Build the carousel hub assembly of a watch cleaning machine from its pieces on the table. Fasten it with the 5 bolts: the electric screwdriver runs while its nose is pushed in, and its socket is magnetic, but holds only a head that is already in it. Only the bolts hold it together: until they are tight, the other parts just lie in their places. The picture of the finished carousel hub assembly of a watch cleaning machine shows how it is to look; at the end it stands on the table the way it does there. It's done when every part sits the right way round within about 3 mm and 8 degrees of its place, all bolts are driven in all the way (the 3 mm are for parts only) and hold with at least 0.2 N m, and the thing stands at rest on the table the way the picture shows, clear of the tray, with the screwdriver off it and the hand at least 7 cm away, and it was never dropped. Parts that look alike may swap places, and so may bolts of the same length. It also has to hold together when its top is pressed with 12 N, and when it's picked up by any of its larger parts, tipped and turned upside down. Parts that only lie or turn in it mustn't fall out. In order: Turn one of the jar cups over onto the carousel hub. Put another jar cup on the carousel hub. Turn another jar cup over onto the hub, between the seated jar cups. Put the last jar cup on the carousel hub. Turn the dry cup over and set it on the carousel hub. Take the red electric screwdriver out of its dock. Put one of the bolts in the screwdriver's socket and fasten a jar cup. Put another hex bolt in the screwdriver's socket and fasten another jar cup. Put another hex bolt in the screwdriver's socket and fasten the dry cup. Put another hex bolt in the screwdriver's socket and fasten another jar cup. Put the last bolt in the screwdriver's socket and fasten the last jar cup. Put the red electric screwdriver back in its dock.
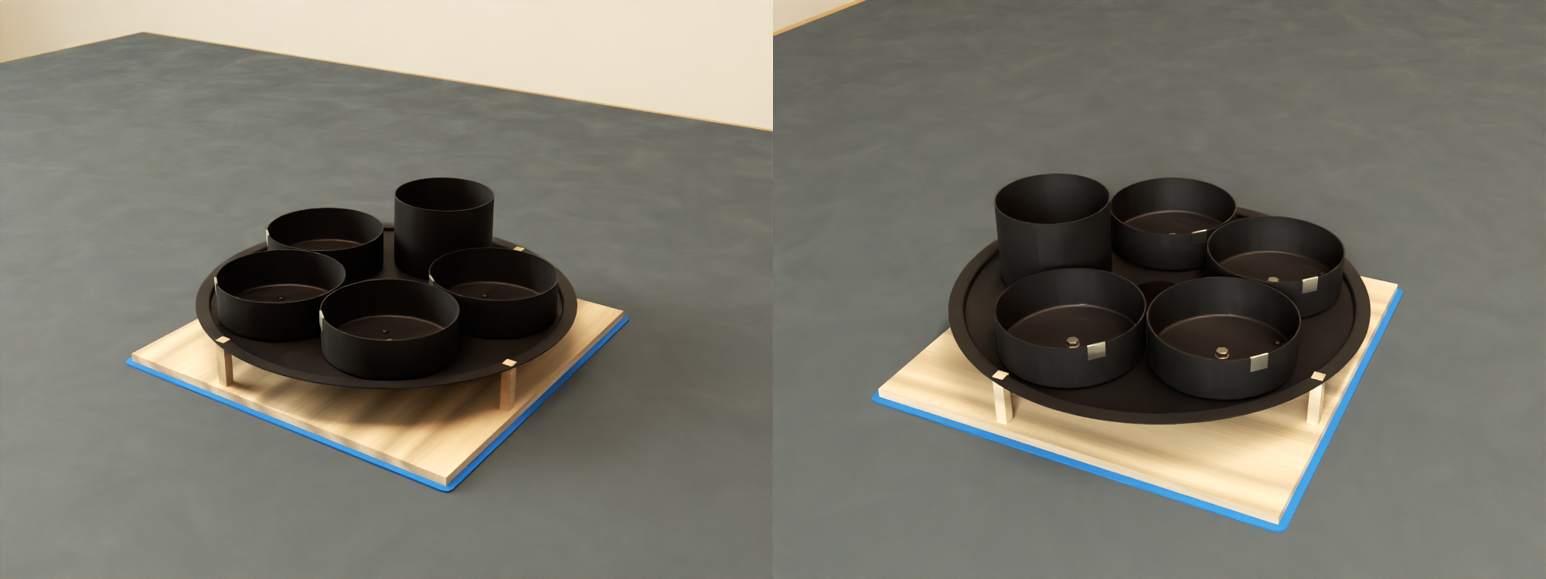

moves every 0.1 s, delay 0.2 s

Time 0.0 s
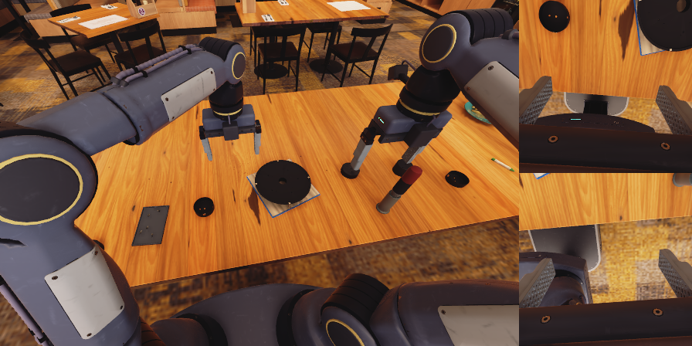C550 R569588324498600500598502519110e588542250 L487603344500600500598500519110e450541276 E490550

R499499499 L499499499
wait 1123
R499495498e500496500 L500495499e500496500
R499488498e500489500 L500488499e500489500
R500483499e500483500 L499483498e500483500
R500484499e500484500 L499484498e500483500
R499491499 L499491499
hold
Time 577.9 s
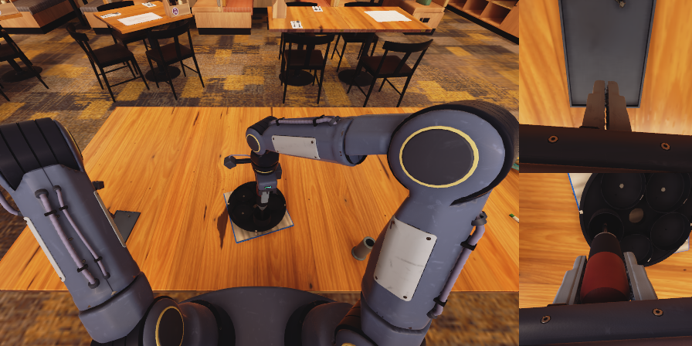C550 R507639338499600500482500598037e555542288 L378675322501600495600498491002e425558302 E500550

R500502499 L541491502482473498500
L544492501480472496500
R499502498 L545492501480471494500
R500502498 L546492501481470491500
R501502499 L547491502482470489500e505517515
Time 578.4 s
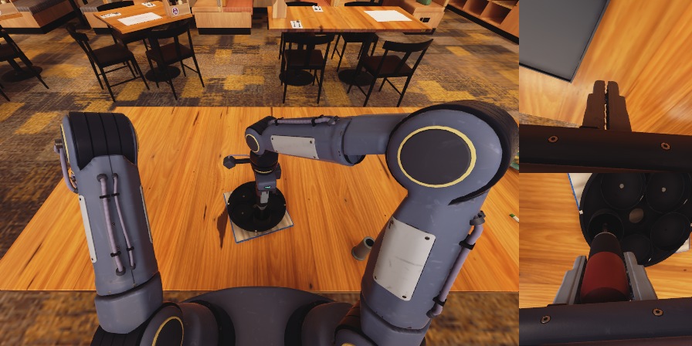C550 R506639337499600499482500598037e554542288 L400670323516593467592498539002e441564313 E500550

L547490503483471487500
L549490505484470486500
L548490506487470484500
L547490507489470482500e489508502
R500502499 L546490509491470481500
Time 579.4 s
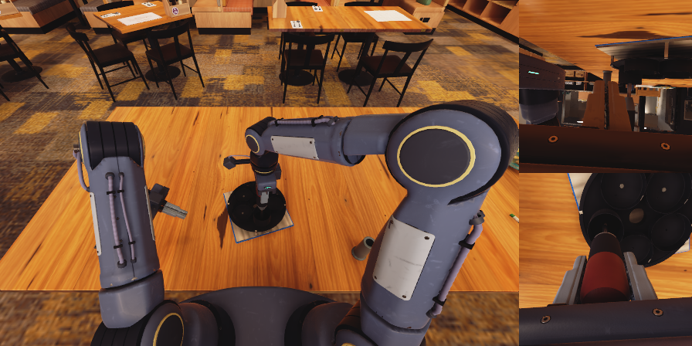C550 R507639338499600500482500598037e554542288 L448659332591542494508499600002e436571317 E500550

L531493508500483488500
R500503499 L524495505501488492500
L516497503501494496500
L509499501
L504499500
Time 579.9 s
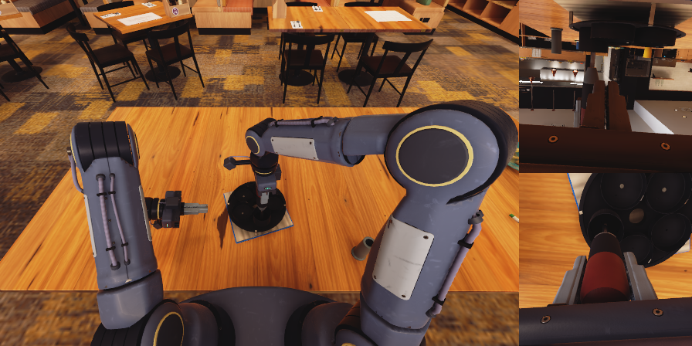C550 R506640338499600500482500598037e554542289 L462657336595524519481500598002e434571316 E500550

Le504501501
hold
L501500499
hold
hold
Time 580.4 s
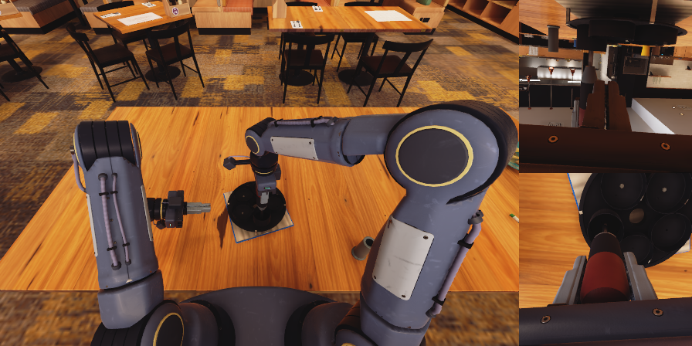C550 R506640338499600499482500598037e554542289 L463657336595524519481500598002e436571317 E500550

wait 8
L500499499500499500500
hold
hold
hold
hold
hold
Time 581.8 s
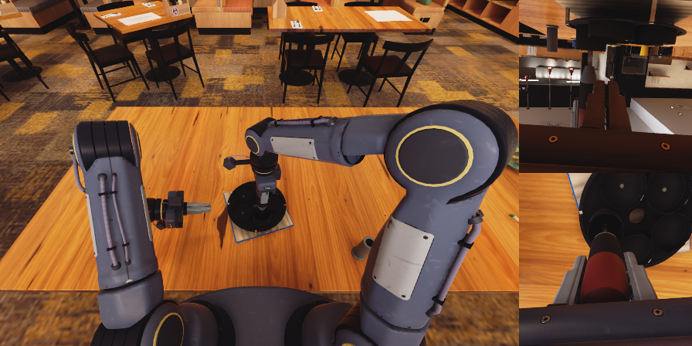C550 R506640338499600499482500598037e554542289 L463657336595524519480500598002e436570317 E500550

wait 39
R500501499
R501498499
R501494498
R500487498
R500477498
R500467498
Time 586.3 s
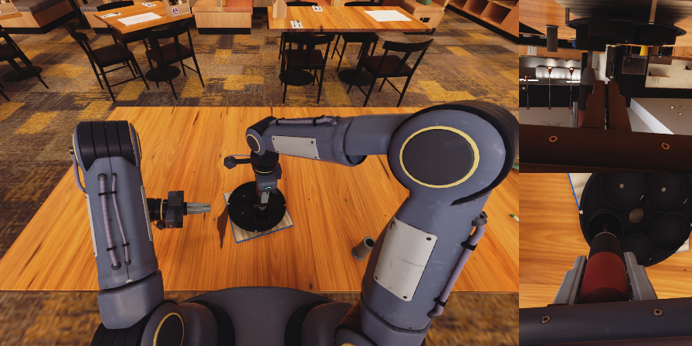C550 R506636337499600500482500598037e555541287 L463656336595524519480500598002e436570316 E500550

R499462498e503494488
R495461499
R490463500
R482469500
R473475500
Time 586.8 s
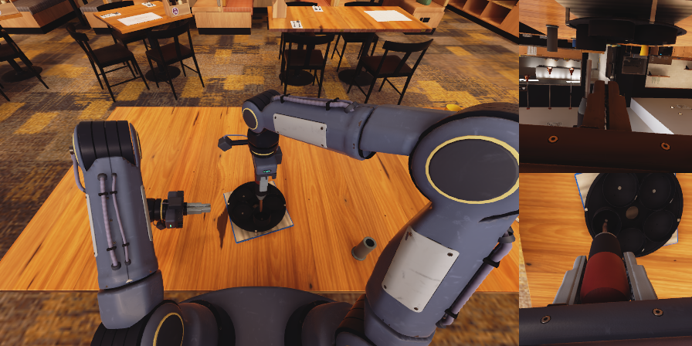C550 R503618337499600499482500598037e556539282 L463657336595524519480500598002e436570316 E500550

R464480499
R458485498
R455490497
R453491497
R456491498
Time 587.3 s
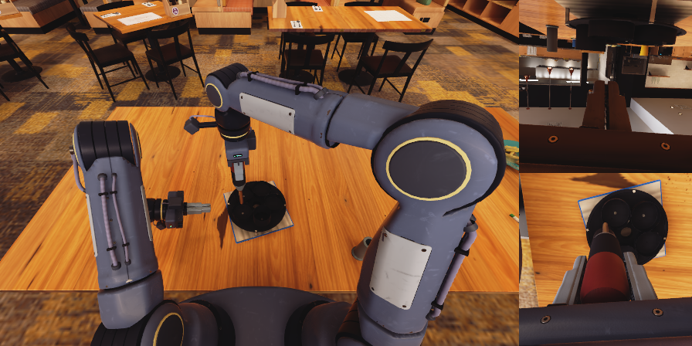C550 R485610337499600499481501598037e544542286 L463657336595524519480500598002e436570316 E500550

R461492498
R467495498
R474498498
R483500499
R491500499
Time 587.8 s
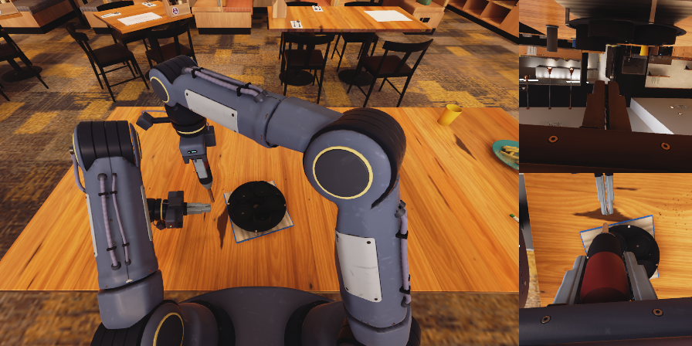C550 R466608336499600499481501598037e530548290 L463657336595524519480500598002e436570316 E500550

R497500499
R500499499
hold
hold
hold
hold
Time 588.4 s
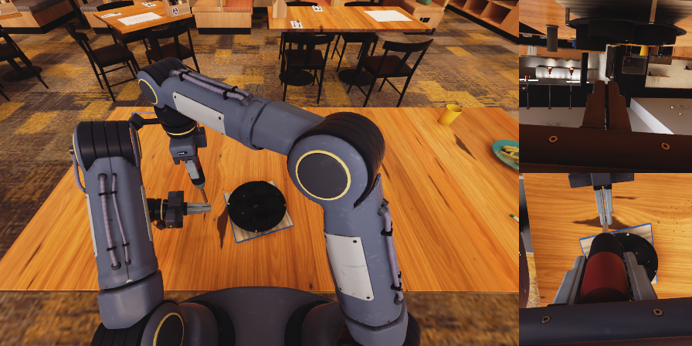C550 R463608336499600499481500598037e527549290 L463657336595524519480500598002e436570316 E500550

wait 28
R502500499
R503504500
R505508501
R505511501
R504509500
R503506499
R502503499
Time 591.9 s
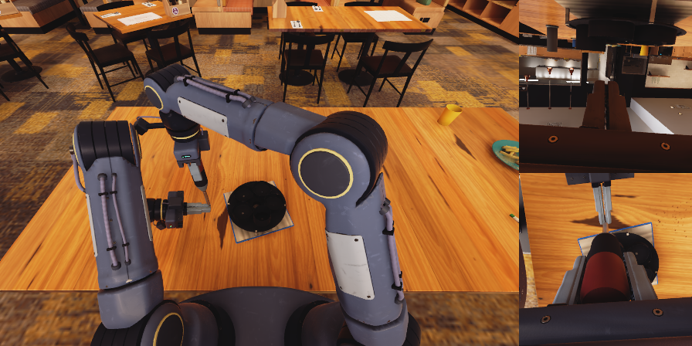C550 R464613337499600499481500598037e528549291 L463657336595524519480500598002e436570316 E500550

R501502499
R501503499
R501503499
R501504499
R501505499
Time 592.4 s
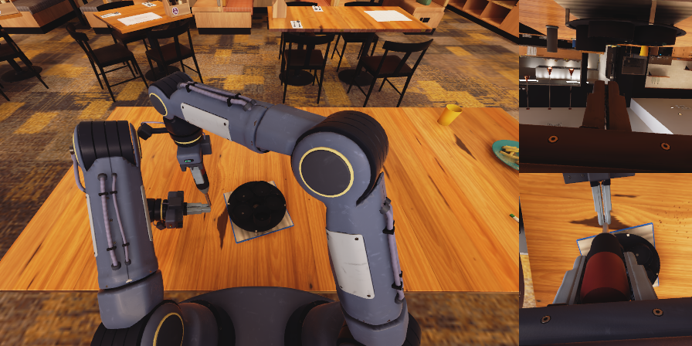C550 R464615337499600499481500598037e528549291 L463657336595525519480500598002e436571316 E500550

hold
R501503499
hold
hold
hold
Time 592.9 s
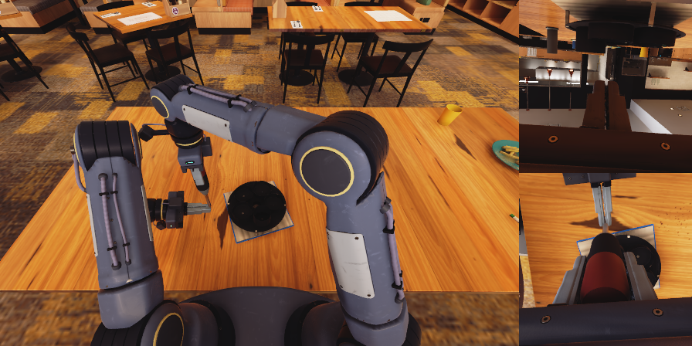C550 R464616337499600499481501598037e528549292 L464657336595525519480500598002e436571316 E500550

L501497499
R502500500
R502498500
R502498500
R502498499
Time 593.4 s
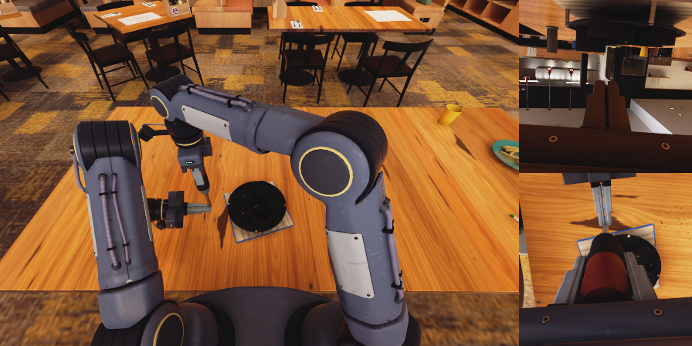C550 R464616337498600499481501598037e528549292 L464657336595525519480500598001e436570316 E500550

hold
R501498499
hold
hold
hold
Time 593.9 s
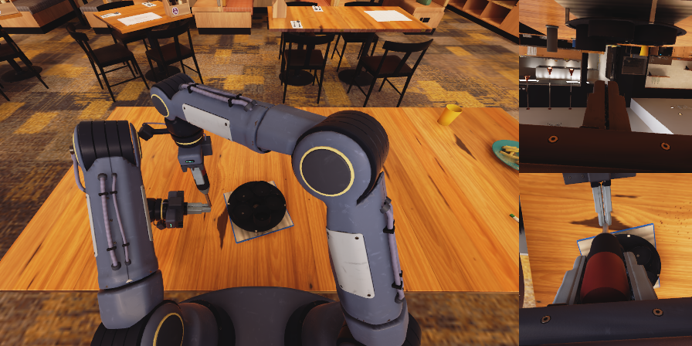C550 R464616337499600499481501598037e528549292 L464657336595524519480500598001e436570316 E500550

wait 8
L501500499500500500514
L501500499500500500507
hold
hold
R501498499
hold
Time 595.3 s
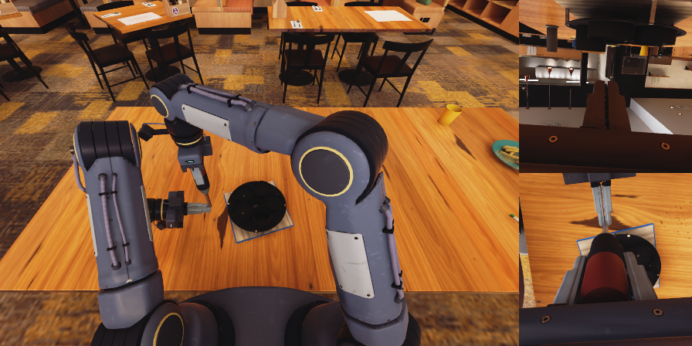C550 R464616337499600499481500598037e528549292 L464657336595524519480500598006e436571316 E500550

R501497499
R501494499
R502490499
R502486499
R501484499
R501488499
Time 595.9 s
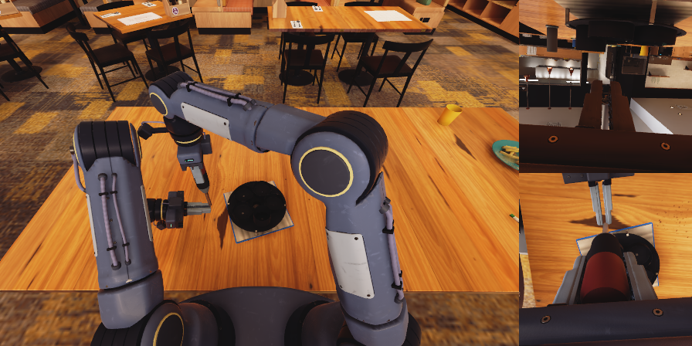C550 R465614337499600499481501598037e529549291 L464657336595524519480500598006e436571316 E500550

R501495499
hold
hold
hold
hold
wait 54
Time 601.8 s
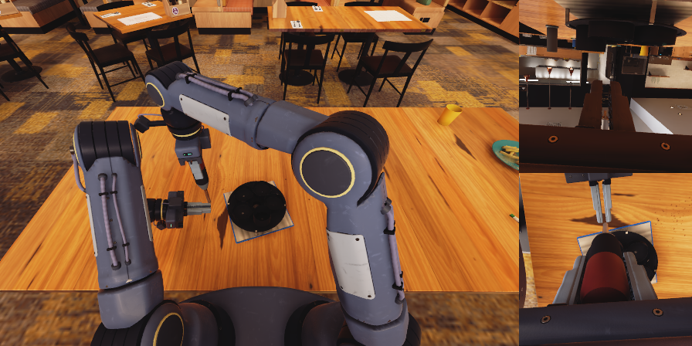C550 R464610337499600499481500598037e528549291 L464657336595524519480500598006e436571316 E500550

hold
hold
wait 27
R502498500 L500499499
R506499502
R512500506 L498499498
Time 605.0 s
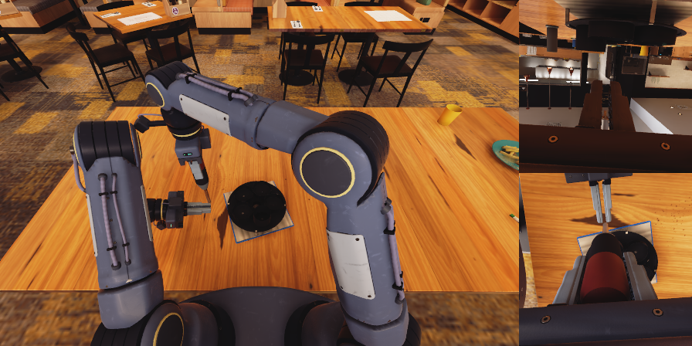C550 R464610337499600499481500598037e529549291 L464657336595524519480500598006e436571316 E500550

R520500512 L496499498
R527500517 L493499498500501501500
R535501522 L488500498500502503500
R540502525 L482502498500503505503
R541503527 L475503499499505510500
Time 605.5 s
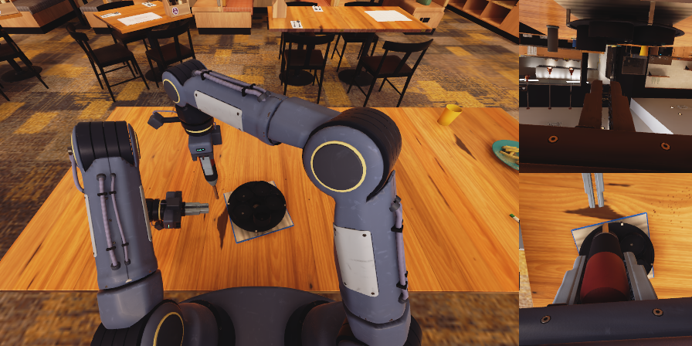C550 R473611344499600499481500598037e535548293 L461657336595525518481500598006e434571316 E500550

R540503526 L469504500499508516500e506494498
R540503526 L461506502499511522500
R540503526 L455508502500513527500
R535506524e510505509 L451510503501514529500e516495500
R530510520 L449510503502515531500
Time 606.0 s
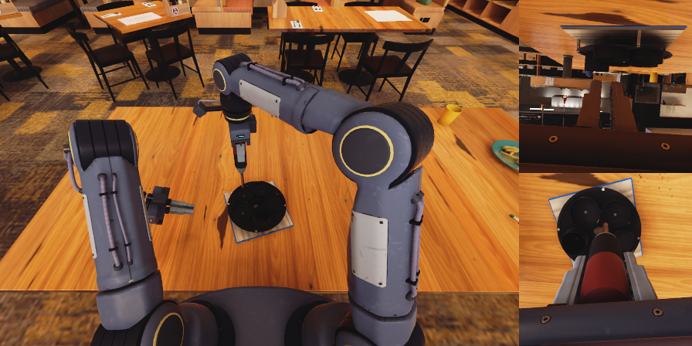C550 R494614358499600499481500598037e545549298 L444660336586550505495499600009e437567314 E500550

R521516514 L448510504504515531500
R514521508 L447509504506515531500e519498501
R507523503 L445509504507516532500
R502521500 L445508506509516531500
R500515499 L443506508511515530500
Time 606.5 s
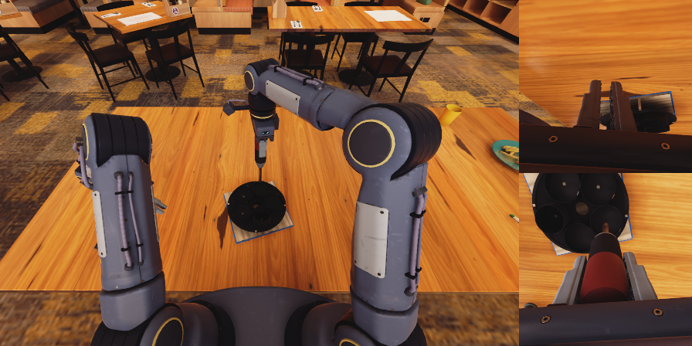C550 R506624367499600500481500598037e548551302 L414665338541591491526498597009e446566315 E500550

R501508499 L445505508512515528500e510499500
R501503499 L449506508513514527500
L456509508512513524500
L465512505510510518500
L474514503508507513500
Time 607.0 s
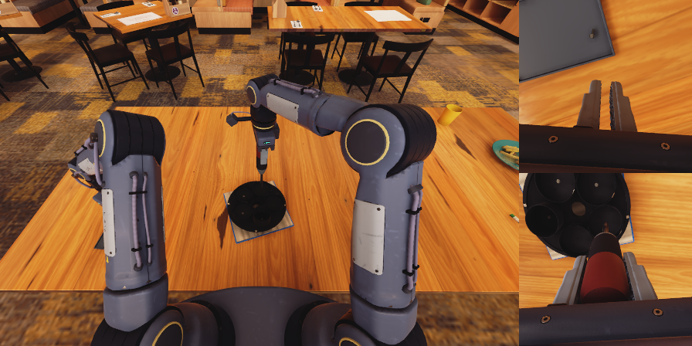C550 R506630367499600500481500598037e548552303 L388669342496600505548498587009e448564314 E500550

L485514501505504509500
L493513500503502505500
L498510500
L499507499
L501504499
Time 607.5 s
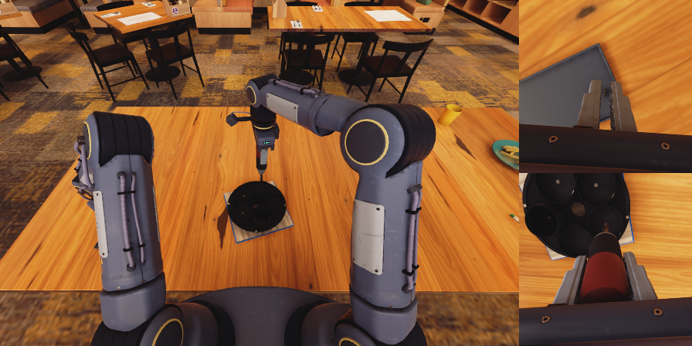C550 R506629367499600500481500598037e548552303 L378676343479597515557499582009e443566314 E500550

hold
hold
hold
hold
hold
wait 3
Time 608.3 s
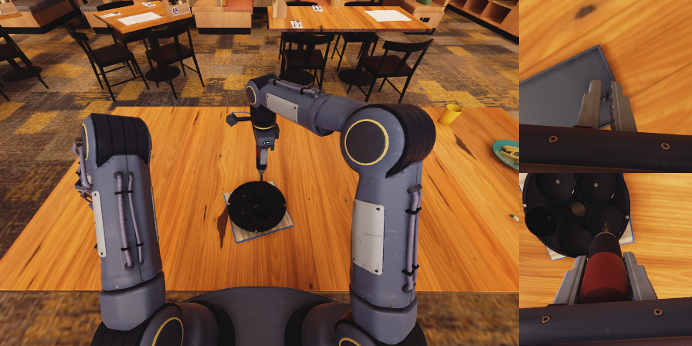C550 R506629367499600500481500598037e548552303 L378678343479596515557499582009e442566315 E500550

hold
hold
hold
hold
hold
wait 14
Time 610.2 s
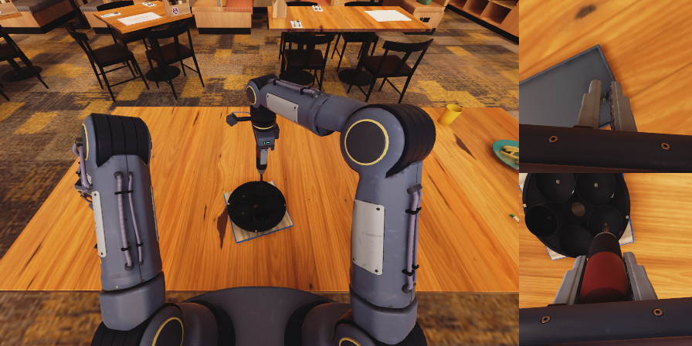C550 R506629367499600500481500598037e548552303 L378678343479596515557499582009e442566315 E500550

hold
hold
hold
hold
hold
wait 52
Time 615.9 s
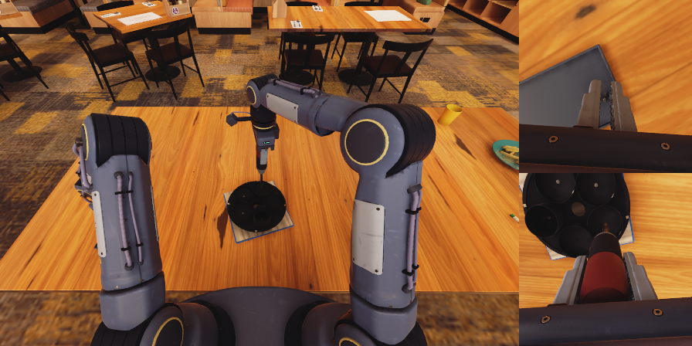C550 R506629367499600500481500598037e548552303 L378678343479596515557499582009e442566315 E500550

hold
hold
hold
hold
hold
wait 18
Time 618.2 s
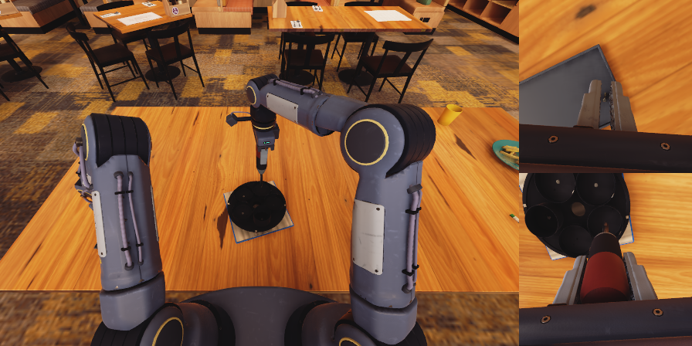C550 R506629367499600500481500598037e548552303 L378678343479596515557499582009e442566315 E500550

hold
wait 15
L500499499500501500503
R501500499 L501500499501503502500
R502502498 L503502498503505504500
R502506498 L506505497505508505500
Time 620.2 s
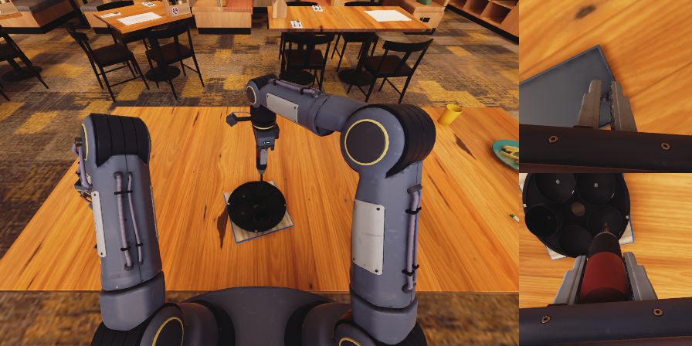C550 R506630367499600500481500598037e548552303 L377678343478596516558500581009e442566314 E500550

R502508498 L507508496507511507500
R501510498 L506509496506510507500
R501510498 L504507496504506505500
R502508499 L502505498502503502500
R502505500 L501503499501501501488
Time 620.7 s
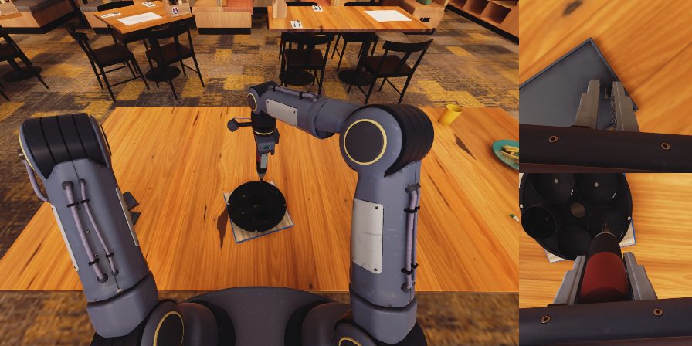C550 R506635367499600500481500598037e548553304 L380682342471592528570500572012e428560304 E500550

R502502499 L501501499
R501501498
L500499498
L500498498
L499498496
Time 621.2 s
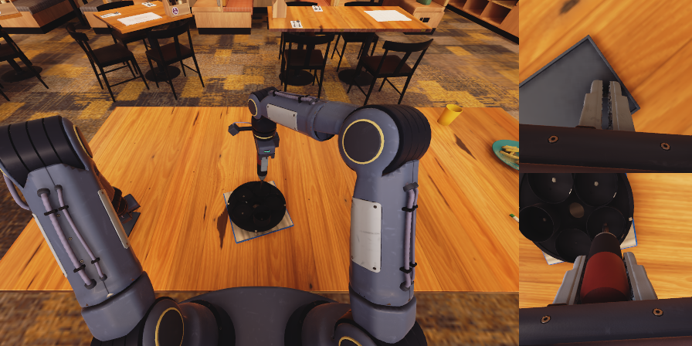C550 R506637367499600500481500598037e548553304 L380683342471591529570500571006e424560302 E500550

L498498494
L497498493
L497499493
L498501494
L499501496500500500514
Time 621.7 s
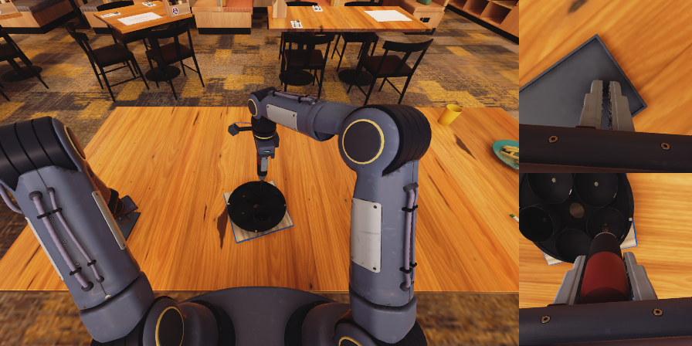C550 R506637367499600500481500598037e548553304 L378683339471591529570500571006e422559300 E500550

L500500498500500500506
hold
L501500499
hold
hold
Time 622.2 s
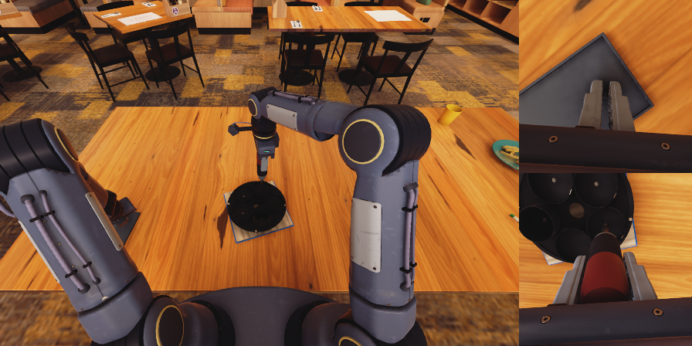C550 R506637367499600500481500598037e548553305 L378683338471591529570500571012e420559299 E500550

hold
L501499499
L501497499
L500496499498499497503
L499493500495497493500e543510533
L499492503492496490500
L497491504487494486500
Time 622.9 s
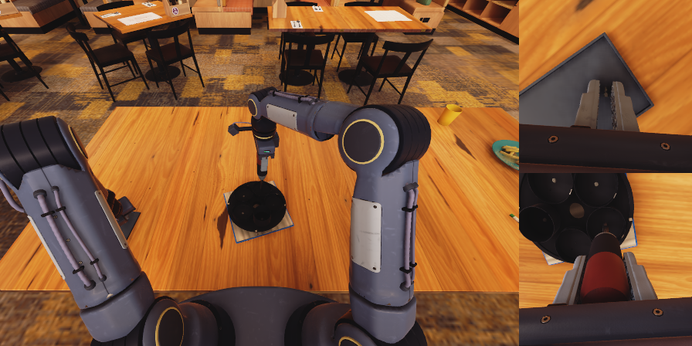C550 R506637367499600500481500598037e548553305 L378682338475593526569498572012e429560305 E500550

L495492501483492483497
L497494500485493485500
L499496499490495489500
L500498498495497495500
hold
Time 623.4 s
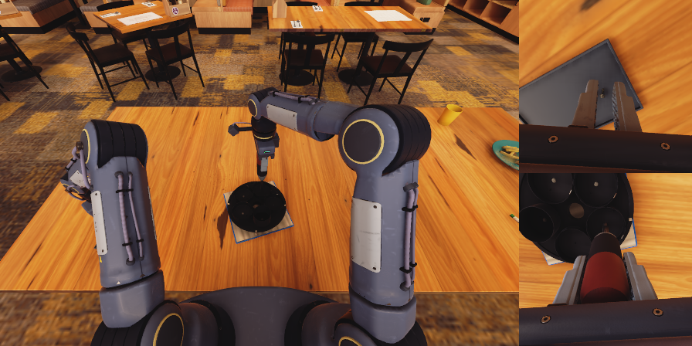C550 R506638367499600500481500598037e548553304 L376679340498600502560499580009e436573318 E500550

hold
hold
hold
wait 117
R501501499 L501502499500501499500
R501503499 L502505498
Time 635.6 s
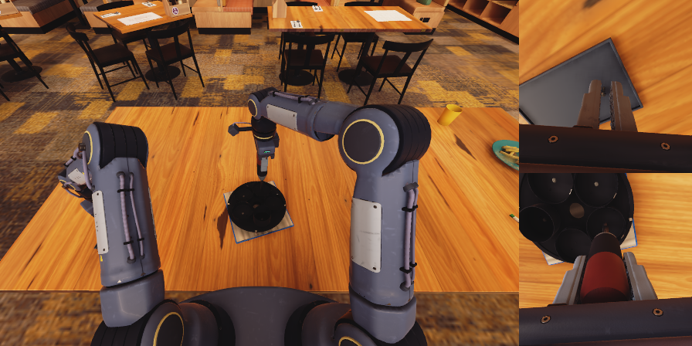C550 R506638367499600500481500598037e548553304 L376679340499600501560500580009e436574319 E500550

R501503499 L502509497500501500500
R502504499 L502510497
L502509497
L502506498500501500500
L501503499
